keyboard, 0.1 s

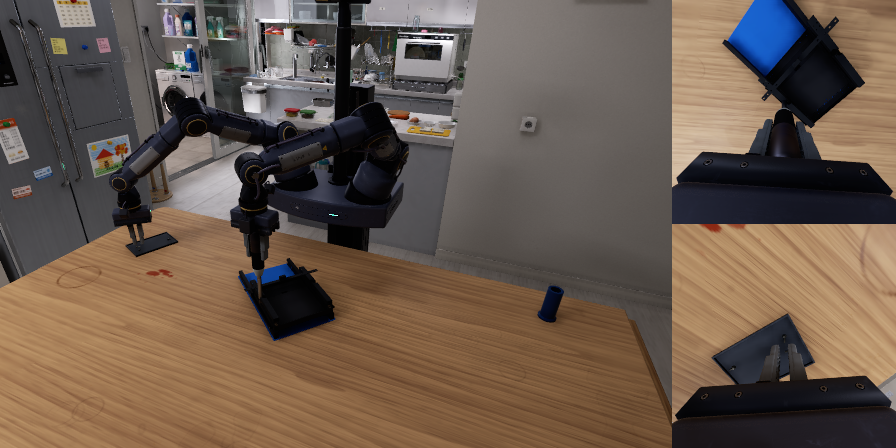R -664 686 1175, 0 100 0, -94 0 -35, 11. L -187 527 854, 0 100 -1, 93 0 -38, 32. Base. Camera 723, 1 46 89, 100 -3 0

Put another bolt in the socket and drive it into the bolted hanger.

L> f1 s1 x10
